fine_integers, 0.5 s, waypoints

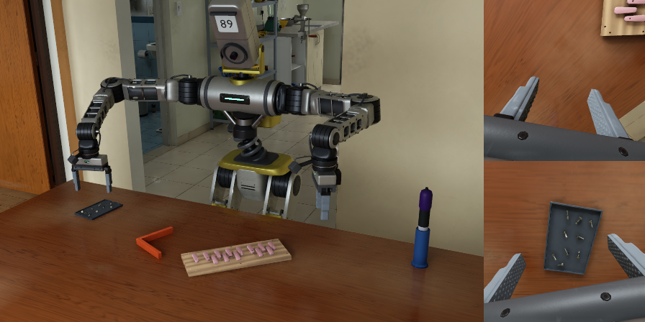R 417 -414 100, 0 0 -100, 25 -97 0, 110. L 475 452 197, 0 -1 -100, -88 -47 0, 66. Base. Camera 1817 891 829, -84 -43 -33, -45 89 -2
41728,-41388,9973,-31158,-3913,-52,10983,47527,45180,19706,26906,-16110,69,6593,0,0,0

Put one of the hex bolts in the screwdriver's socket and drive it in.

41734,-41400,9945,-31155,-3915,-50,11000,40626,61251,25002,26627,-16548,41,6593,-15,1,-1
